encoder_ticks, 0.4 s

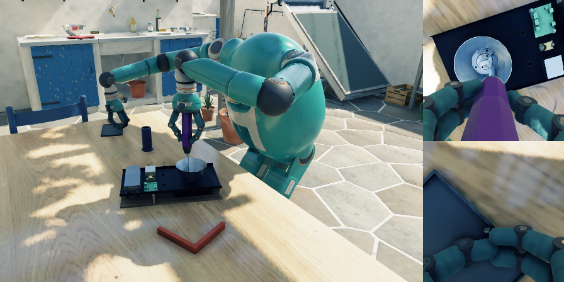R joints 57 73 -40 77 83 -89 -107, 487 -455 12, -14 5 -99, -50 86 11, 0, tips 0 -5 128, 12 4 129, -12 4 129. L joints 93 60 -57 116 -90 100 35, 443 145 176, 3 2 -100, 76 -65 1, 22, tips 0 20 145, 12 -20 146, -12 -19 146. Torso joints 426. Base. Camera 892 1031 590, -48 -78 -39, -86 52 1
2693,2877,1599,2929,2997,1031,835,0,0,-5,128,12,4,129,-12,4,129,3106,2727,1405,3363,1026,3187,2447,22,0,20,145,12,-20,146,-12,-19,146,426,0,0,2048

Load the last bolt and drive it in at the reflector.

2693,2877,1599,2929,2996,1031,835,0,0,-4,127,12,3,129,-12,3,129,3116,2727,1412,3361,1037,3195,2448,8,0,4,139,12,-7,142,-12,-8,141,427,0,0,2048
